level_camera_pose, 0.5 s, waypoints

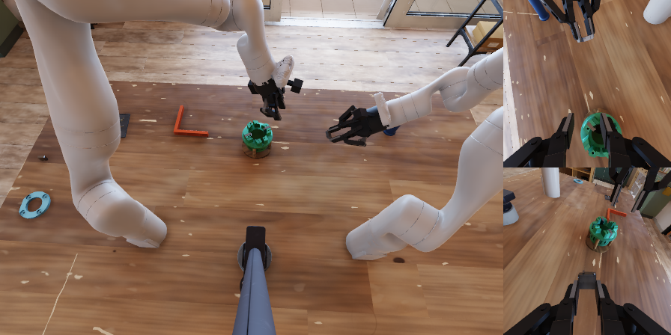R 270 655 453, -76 65 4, -13 -20 97, 23. L 82 597 504, 36 93 -3, -34 10 -94, 38. Camera 806, 0 89 45, 100 0 0
R567664363424565504487480597023 L521649376536593497466510406038

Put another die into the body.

R543660372414551505505498600015 L526647375550587496494499400038
